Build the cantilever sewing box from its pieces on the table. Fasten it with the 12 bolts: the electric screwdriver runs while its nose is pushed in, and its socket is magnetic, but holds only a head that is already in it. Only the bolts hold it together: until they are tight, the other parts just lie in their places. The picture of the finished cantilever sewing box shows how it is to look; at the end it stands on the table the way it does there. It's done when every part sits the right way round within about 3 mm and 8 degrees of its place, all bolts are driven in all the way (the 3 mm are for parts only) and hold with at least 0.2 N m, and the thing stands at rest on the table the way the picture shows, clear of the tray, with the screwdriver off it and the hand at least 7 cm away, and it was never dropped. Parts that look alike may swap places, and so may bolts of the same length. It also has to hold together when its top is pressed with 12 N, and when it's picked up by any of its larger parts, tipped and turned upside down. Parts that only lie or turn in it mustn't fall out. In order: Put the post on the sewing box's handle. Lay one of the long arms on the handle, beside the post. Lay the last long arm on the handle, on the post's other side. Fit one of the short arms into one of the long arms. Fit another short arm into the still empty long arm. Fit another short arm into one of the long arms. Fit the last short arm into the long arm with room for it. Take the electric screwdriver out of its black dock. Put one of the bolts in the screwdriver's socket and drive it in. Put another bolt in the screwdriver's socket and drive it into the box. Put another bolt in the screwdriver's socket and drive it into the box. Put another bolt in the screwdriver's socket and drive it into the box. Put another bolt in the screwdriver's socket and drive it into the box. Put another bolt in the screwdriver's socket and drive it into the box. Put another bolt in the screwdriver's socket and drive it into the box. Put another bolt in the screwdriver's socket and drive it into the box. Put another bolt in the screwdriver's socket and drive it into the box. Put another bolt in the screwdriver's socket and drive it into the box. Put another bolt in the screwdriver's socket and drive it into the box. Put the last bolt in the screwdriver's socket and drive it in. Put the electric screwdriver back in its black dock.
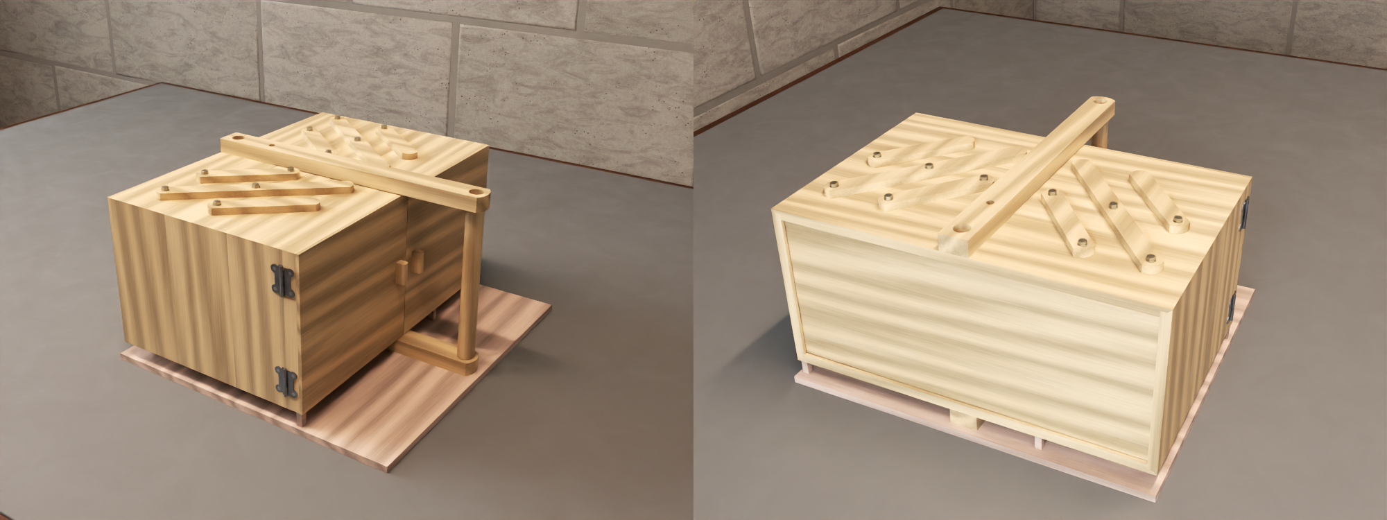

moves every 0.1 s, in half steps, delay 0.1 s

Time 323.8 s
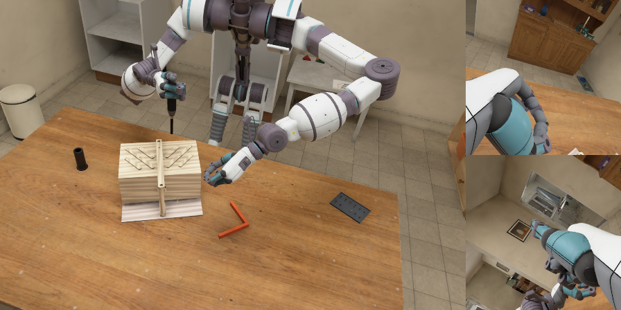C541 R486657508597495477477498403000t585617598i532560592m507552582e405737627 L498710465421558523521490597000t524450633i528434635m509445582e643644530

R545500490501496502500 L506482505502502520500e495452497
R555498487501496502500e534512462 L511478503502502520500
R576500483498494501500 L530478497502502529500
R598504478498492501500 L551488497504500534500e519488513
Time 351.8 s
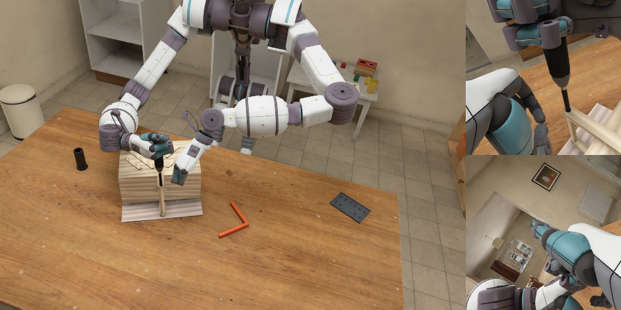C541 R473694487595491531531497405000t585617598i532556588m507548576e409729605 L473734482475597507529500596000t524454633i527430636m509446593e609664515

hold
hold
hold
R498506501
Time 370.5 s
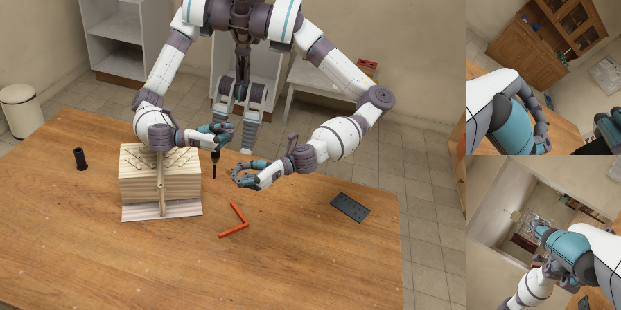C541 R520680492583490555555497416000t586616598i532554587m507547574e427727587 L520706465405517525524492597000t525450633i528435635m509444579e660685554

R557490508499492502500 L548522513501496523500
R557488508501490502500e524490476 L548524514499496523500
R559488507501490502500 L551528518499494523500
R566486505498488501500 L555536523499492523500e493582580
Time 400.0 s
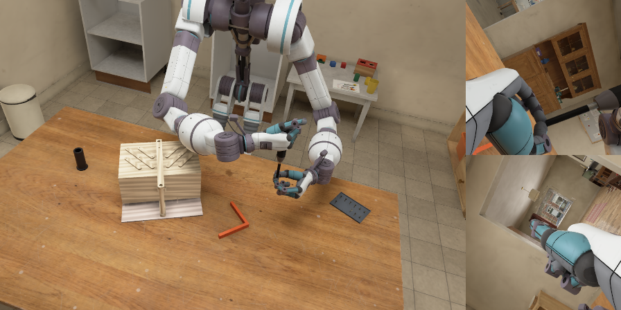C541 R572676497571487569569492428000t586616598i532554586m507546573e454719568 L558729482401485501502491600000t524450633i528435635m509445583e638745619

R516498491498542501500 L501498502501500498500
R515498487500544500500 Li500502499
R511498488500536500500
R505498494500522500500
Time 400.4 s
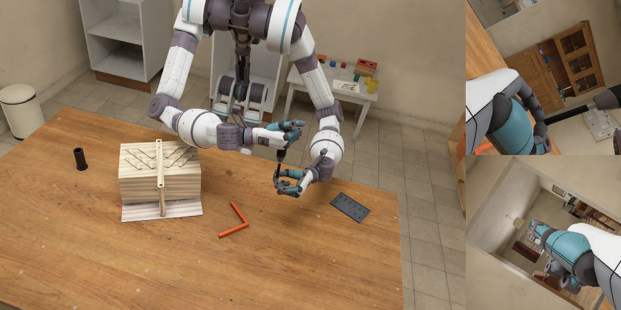C541 R576676494588488546545491411000t586616598i532554586m507546573e448724574 L558729482401487500502490599000t524450633i528435635m509445583e642743618

Lt502497498
hold
hold
L500500500
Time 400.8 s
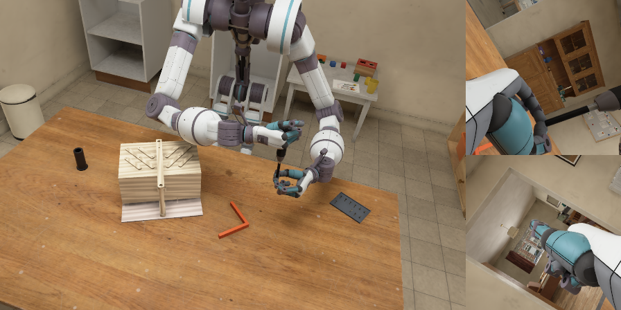C541 R576676493590487541540491409000t586616598i532554586m507546573e445725576 L558729482401487500502490599000t525450633i528435635m509445583e642743618

Lt501497499
R500500500500502500500
R504500493501514502500e479492498
R509502487501528502500 L500498500502500499500
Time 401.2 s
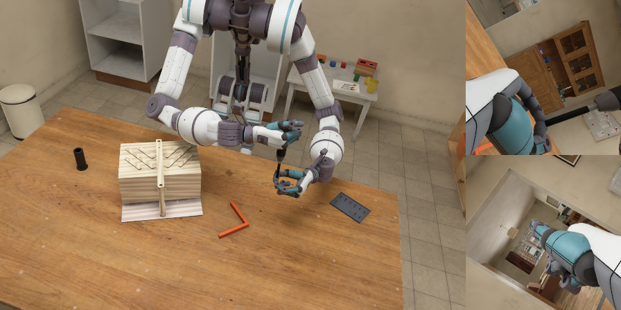C541 R576676493591487539539492408000t586616598i532554586m507546573e445725576 L558729482401487500502490599000t524450633i528435635m509445583e641743618

R507498488498530501500e453470489
R504498493498522501500 L500498500501500498500
R502500493500516500500 L500498500
R503500497500514500500
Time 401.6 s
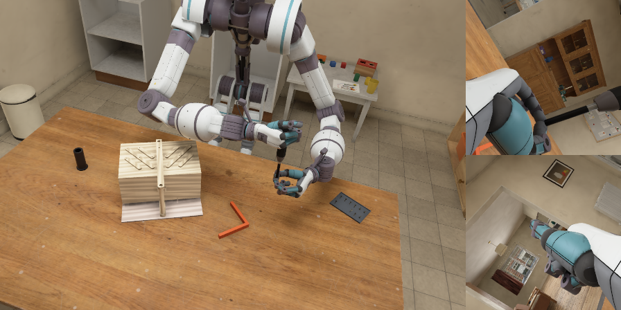C541 R578676490597488523522492403000t586616598i532554586m507546573e438720574 L558729482401488500502489599000t524449632i528435635m509445583e643743618

R509496501498510501500e504508505
R504496499498512501500e565582547
R503506491502520501500e601618571
R499500484500526500500
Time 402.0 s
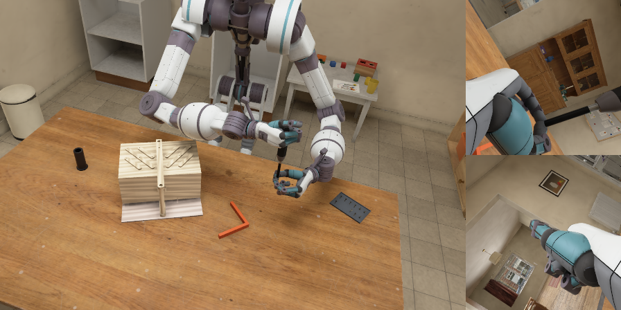C541 R579676489598487514513491401000t586616598i532554586m507546572e439723576 L558729482401488500502488599000t524449632i528435635m509445583e643742618

R501500483500528500500 L502498499501500498500
R502502480500534500500e627580574 L500500500
R504502478500540500500e636570575
R502500480501542502500e636556574
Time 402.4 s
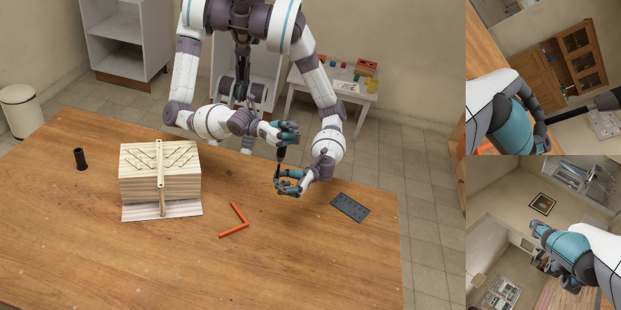C541 R579676484599487493492491401000t586616598i532554586m507546572e460740589 L558729482401489500502488599000t524449632i528435635m509445583e644741617

R501500483500542500500e635542572
R499498482500544500500e632528570 Li501503499
R499500484500540500500e617516560 L500500500
R501498496500514500500e512500505
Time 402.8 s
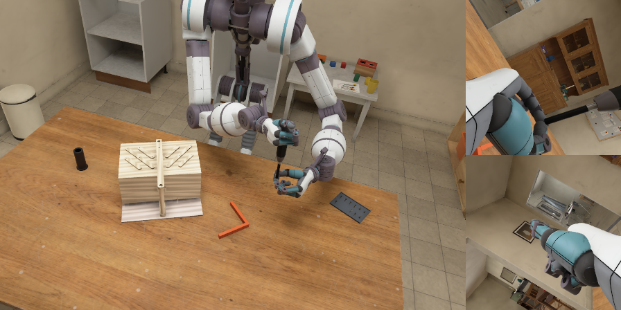C541 R578675479593487465464491407000t586616598i532554586m507546572e485749603 L558729482401489500502488599000t524449633i528435636m509445583e644741618

R505502509501484502500e395482444 Li500503498
R497502505501480502500e378474435 L498498499501500496500
L495498497502500493500
R500498500501496502500e464486480 L501498502503500495500
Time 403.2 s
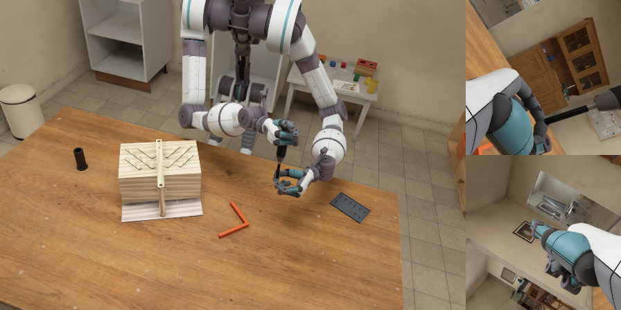C541 R578676480594487469468491406000t586616598i532554586m507546572e477747598 L558729482400491500501487599000t524449633i528435636m509445583e645741617

R506496505e474490483 L506498505503500497500
R503492503e478490484
R498486501e482490482 L498500501501500498500
R496478499e481486479 L498500499
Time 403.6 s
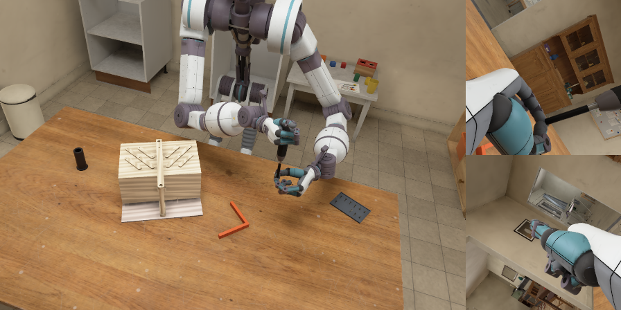C541 R579675480595487470469491405000t586616598i532554586m507546572e472745595 L559729482400493500501486599000t524449633i528435636m509445583e649738617

R499476502e481484479
R501482504
hold
hold
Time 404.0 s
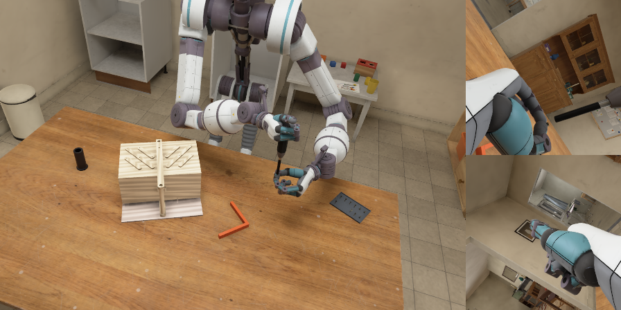C541 R578671480595487470469491405000t586616598i532554586m507546572e469743592 L558729482400493500501486599000t524449633i528435636m509445583e649737616

R500498500
hold
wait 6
R502498506501490502500 L498500501499500502500
R502500512501474502500 L498500501496500507500
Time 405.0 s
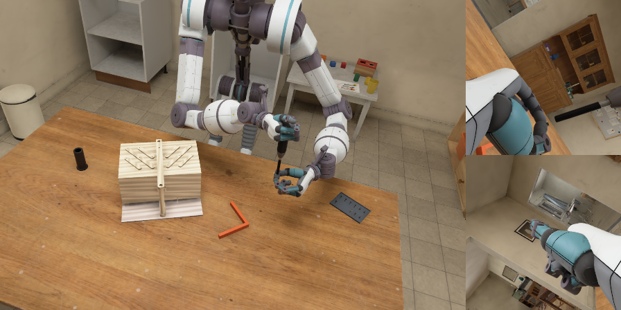C541 R578671480595487470469491405000t586616598i532554586m507546572e469743592 L558729482400493500501486599000t524449633i528435636m509445583e649737616

R498500513501466502500 L498502499490500514500
R493502512501464504500 L495504497485500519500
R494502514501462504500 L495504497484500524500
R493500517501462504500 L496502499485500526500
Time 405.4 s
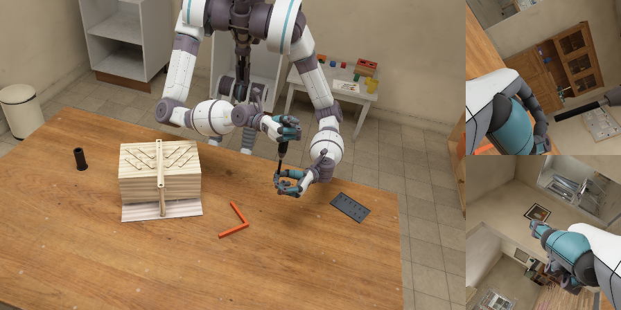C541 R579671484599487490489492401000t586616598i532554586m507546572e450732581 L558729482401485501502492600000t524449633i528435636m509445583e638745619

R492500515501462504500 L498502499487500521500
R491500513499466504500 L498500499490500514500
R488498508499468502500 L500498500494500508500
R488500510501466504500e447318435 L500500500497500505500
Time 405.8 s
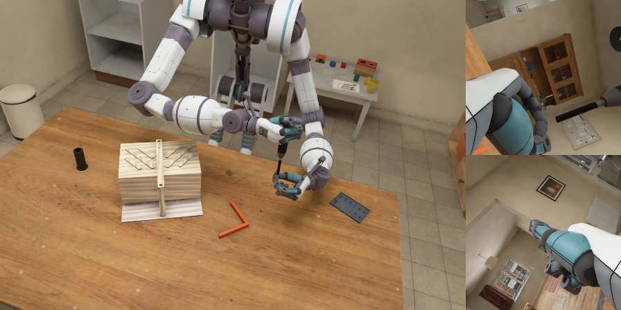C541 R578672488598488514513492401000t586616598i532554586m507546572e428704566 L557729482404471503502502600000t524449633i528435636m509445583e622754619

R486498510501464504500e469320440
R488500514499462504500i500501496e490330449
R485500513499462504500
R486498510497462505500
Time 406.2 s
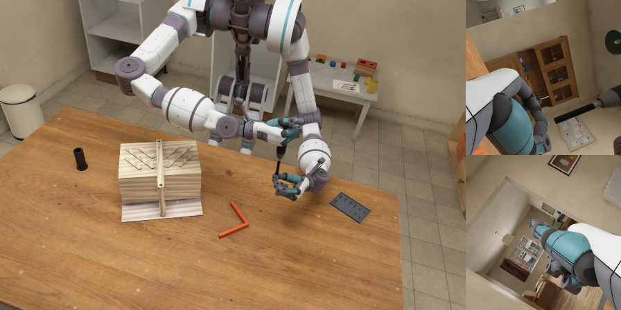C541 R576672492592487537536492407000t586616598i532554586m507546572e421673555 L557729482405469503502503600000t524449633i528435636m509445583e620755619

R486500510497462505500
R486500510499462504500
R485500511499462504500i500501496
R484498509499462502500
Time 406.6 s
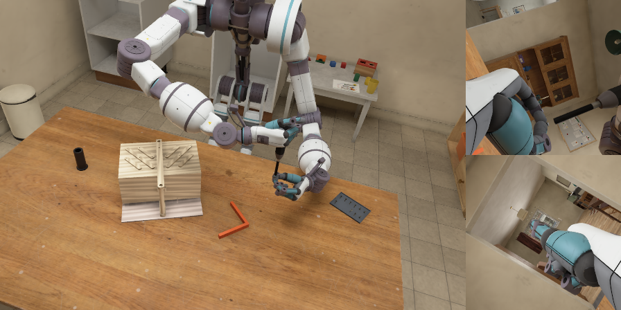C541 R572673495580488559558493419000t586616598i532553586m507545572e427654549 L557729482405469503502503600000t524449633i528435636m509445583e620755619

R486498509499466502500
R491500505499478502500
hold
hold
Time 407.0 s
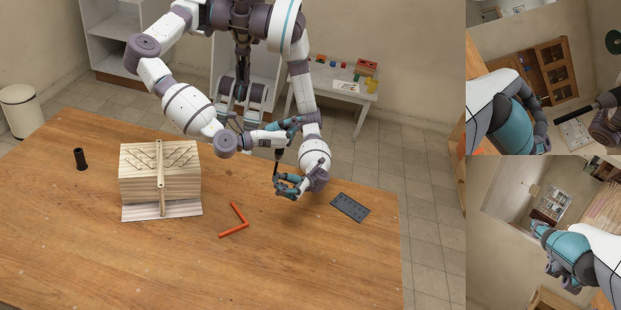C541 R569673498566489574574493433000t586616598i532553586m507545572e435648546 L557729481405469503502503600000t524449633i528435636m509445583e620755619

hold
hold
R500498500 Li501504498
R500498500496500501500
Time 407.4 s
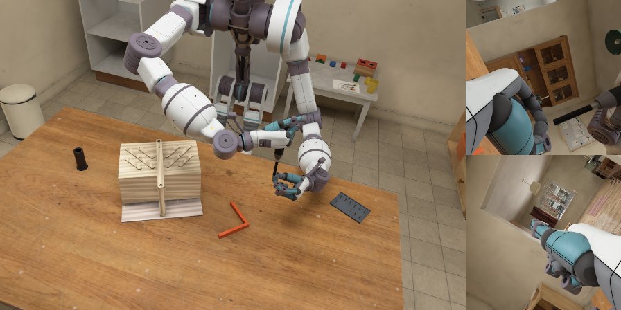C541 R569673498565489575575493434000t586616598i532553586m507545572e435648546 L557728482405469503502503600000t524449633i528435636m509445583e620755619

hold
hold
hold
R500500500
R500506500
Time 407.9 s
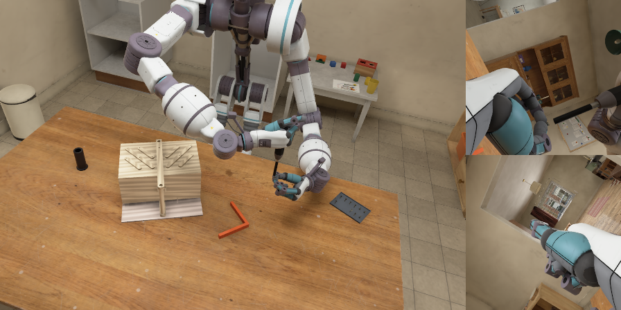C541 R569673497565490575575493434000t586616598i532553586m507545572e435648546 L557728482405469503502503600000t525449633i528435636m509445583e620755619

R500510500498500499500
R500510500
R500506500498500501500
R502502499
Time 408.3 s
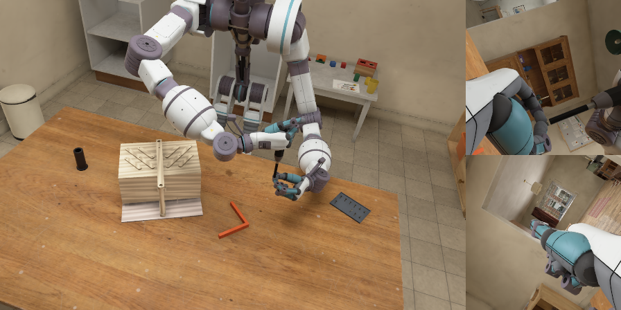C541 R569675497565490575575492434000t586616598i532553586m507545572e436650546 L557729481405469503502503600000t525449633i528435636m509445583e620755619

R502502501
R503502503
R506500505 Lt501498500
R506500505
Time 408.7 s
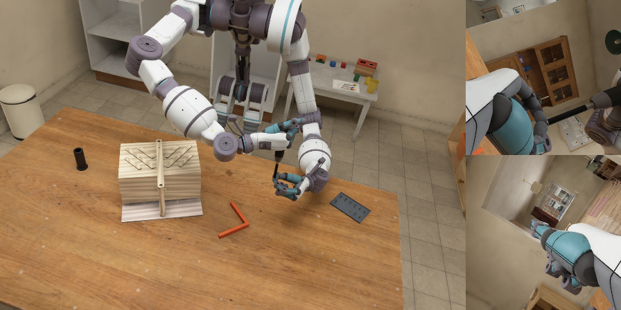C541 R569675498565490575575492434000t586616598i532553586m507545572e436650546 L557729482405469503502503600000t525449633i528435636m509445583e620755619

R506498505
hold
hold
hold
hold
